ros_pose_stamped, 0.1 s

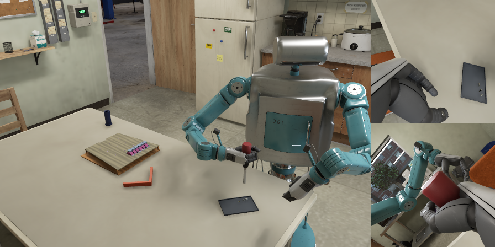R 354 -98 230, -65 76 -1, 76 64 -6, 0, tips 35 65 102, 20 39 66, 5 39 65. L 510 35 178, -66 -34 -68, -74 44 50, 14, tips 15 -26 124, 15 -68 125, 7 -44 74. Base. Camera 1509 14 899, -85 -31 -43, -34 94 -3
right_pose: {position: {x: 0.3539, y: -0.0983, z: 0.2298}, orientation: {x: -0.317, y: -0.634, z: -0.278, w: 0.648}}
right_gripper: {position: 0.0000}
right_thumb: {thumb_x: 0.0349, thumb_y: 0.0648, thumb_z: 0.1024}
right_index: {index_x: 0.0200, index_y: 0.0391, index_z: 0.0661}
right_middle: {middle_x: 0.0055, middle_y: 0.0390, middle_z: 0.0651}
left_pose: {position: {x: 0.5104, y: 0.0348, z: 0.1784}, orientation: {x: 0.527, y: -0.749, z: -0.056, w: 0.399}}
left_gripper: {position: 0.0144}
left_thumb: {thumb_x: 0.0150, thumb_y: -0.0262, thumb_z: 0.1243}
left_index: {index_x: 0.0151, index_y: -0.0677, index_z: 0.1249}
left_middle: {middle_x: 0.0065, middle_y: -0.0436, middle_z: 0.0740}
base: {forward: 0.0000, left: 0.0000, turn_left: 0.000}

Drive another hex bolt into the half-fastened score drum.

right_pose: {position: {x: 0.3528, y: -0.0998, z: 0.2246}, orientation: {x: -0.312, y: -0.640, z: -0.267, w: 0.649}}
right_thumb: {thumb_x: 0.0343, thumb_y: 0.0661, thumb_z: 0.1017}
right_index: {index_x: 0.0220, index_y: 0.0480, index_z: 0.0579}
right_middle: {middle_x: 0.0054, middle_y: 0.0471, middle_z: 0.0572}
left_pose: {position: {x: 0.5103, y: 0.0348, z: 0.1785}, orientation: {x: 0.527, y: -0.749, z: -0.056, w: 0.399}}
left_gripper: {position: 0.0142}
left_thumb: {thumb_x: 0.0152, thumb_y: -0.0267, thumb_z: 0.1243}
left_index: {index_x: 0.0151, index_y: -0.0676, index_z: 0.1249}
left_middle: {middle_x: 0.0065, middle_y: -0.0436, middle_z: 0.0741}
